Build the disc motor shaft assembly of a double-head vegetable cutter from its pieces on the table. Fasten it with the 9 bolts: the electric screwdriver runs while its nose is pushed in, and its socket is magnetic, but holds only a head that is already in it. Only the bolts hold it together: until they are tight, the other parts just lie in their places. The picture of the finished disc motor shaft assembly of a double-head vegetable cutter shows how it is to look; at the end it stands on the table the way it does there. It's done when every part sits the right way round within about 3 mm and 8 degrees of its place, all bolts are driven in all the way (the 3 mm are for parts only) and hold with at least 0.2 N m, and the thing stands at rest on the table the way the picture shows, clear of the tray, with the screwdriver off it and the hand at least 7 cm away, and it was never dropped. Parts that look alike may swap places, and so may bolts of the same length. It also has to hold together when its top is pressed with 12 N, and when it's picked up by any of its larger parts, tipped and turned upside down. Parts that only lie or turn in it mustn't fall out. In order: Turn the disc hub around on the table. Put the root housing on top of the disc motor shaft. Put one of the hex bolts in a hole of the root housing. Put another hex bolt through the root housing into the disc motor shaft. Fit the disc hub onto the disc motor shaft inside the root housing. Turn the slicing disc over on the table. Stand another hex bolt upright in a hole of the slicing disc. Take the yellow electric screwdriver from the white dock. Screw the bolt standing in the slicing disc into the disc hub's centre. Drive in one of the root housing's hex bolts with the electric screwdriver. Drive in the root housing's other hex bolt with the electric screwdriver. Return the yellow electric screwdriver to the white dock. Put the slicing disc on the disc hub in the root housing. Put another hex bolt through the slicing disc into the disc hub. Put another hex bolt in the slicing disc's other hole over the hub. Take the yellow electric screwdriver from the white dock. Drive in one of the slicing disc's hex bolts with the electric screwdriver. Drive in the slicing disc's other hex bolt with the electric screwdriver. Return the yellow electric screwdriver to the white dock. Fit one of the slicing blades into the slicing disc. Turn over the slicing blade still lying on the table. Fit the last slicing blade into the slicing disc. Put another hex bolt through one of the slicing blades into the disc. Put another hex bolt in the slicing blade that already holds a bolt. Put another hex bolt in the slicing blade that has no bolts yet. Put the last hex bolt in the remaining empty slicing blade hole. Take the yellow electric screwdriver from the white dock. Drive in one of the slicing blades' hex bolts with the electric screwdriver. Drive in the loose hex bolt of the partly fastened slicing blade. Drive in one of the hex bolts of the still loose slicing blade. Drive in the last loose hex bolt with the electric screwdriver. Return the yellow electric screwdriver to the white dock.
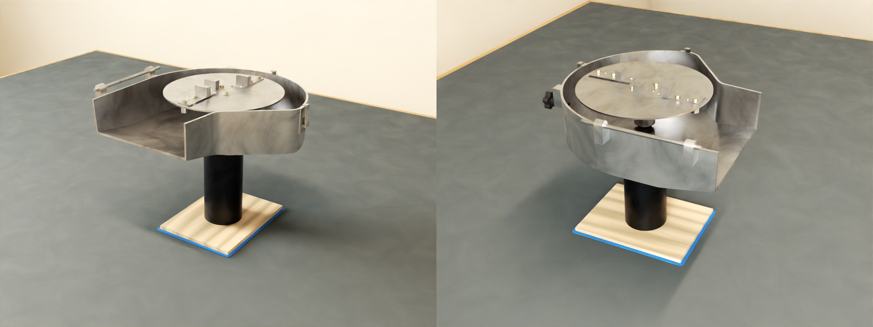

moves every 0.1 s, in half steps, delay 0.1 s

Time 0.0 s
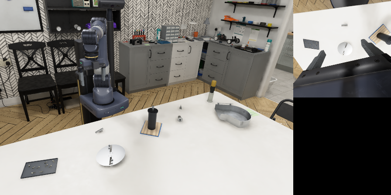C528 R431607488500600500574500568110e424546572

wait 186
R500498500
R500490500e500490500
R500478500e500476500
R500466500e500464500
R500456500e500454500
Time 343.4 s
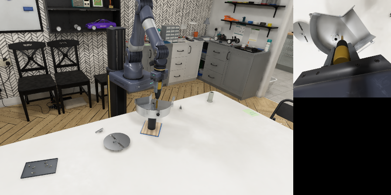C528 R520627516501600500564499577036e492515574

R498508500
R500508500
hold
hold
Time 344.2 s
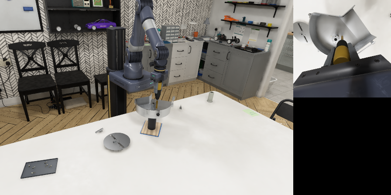C528 R520628516500600501564499577036e492516574

hold
hold
R498506500
hold
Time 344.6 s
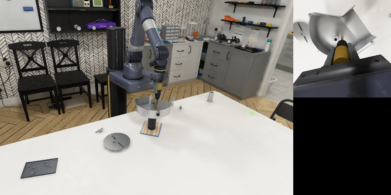C528 R520628516500600501564499577036e492516574

hold
hold
hold
hold
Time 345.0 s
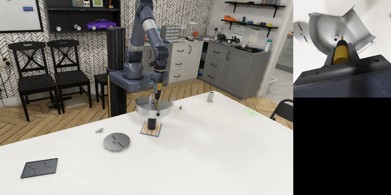C528 R520628516500600501564499577036e492516574

hold
hold
hold
hold
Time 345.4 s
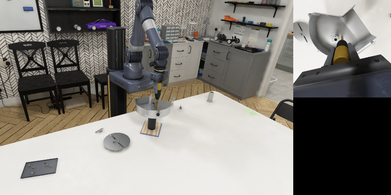C528 R520629516500600501564499577036e492516574

R498506500
hold
hold
hold
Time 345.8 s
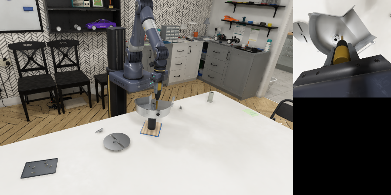C528 R520629516501600501564499577036e492516573

hold
hold
R498504502
hold
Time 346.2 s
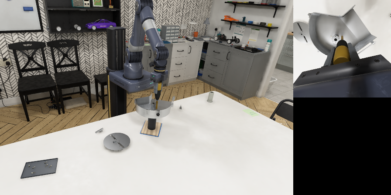C528 R520629516501600501564499577036e492516573

R498506500
hold
hold
hold
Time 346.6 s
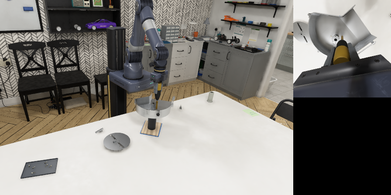C528 R520629516501600501564499577036e492516573

hold
hold
hold
hold
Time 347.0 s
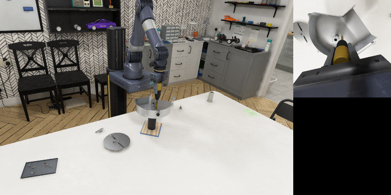C528 R520629516501600501564499577036e492516573

hold
R500506500
hold
R498506500
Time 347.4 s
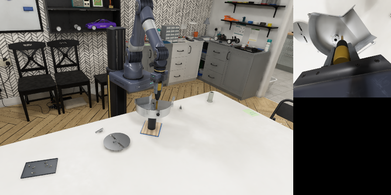C528 R520629516500600501564499577036e493516573

hold
hold
hold
hold
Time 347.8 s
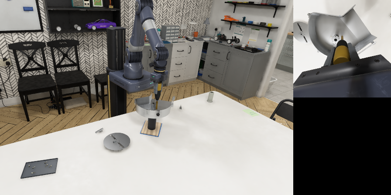C528 R520629516501600501564499577036e493516573

hold
hold
hold
hold
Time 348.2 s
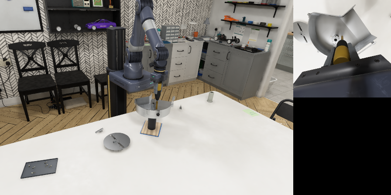C528 R520629516501600501564499577036e493516573

hold
hold
hold
hold
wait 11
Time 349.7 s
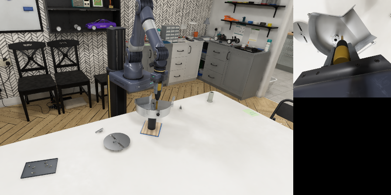C528 R520629516501600501564499577036e493516573

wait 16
R498502500
R500486500
R500464498
R500440500
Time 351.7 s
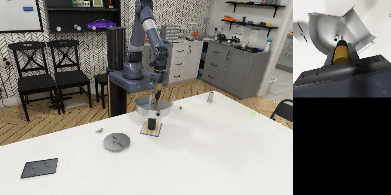C528 R520628516500600501564499577036e492515574

R498426502
R501432504
R508448508
R523462519
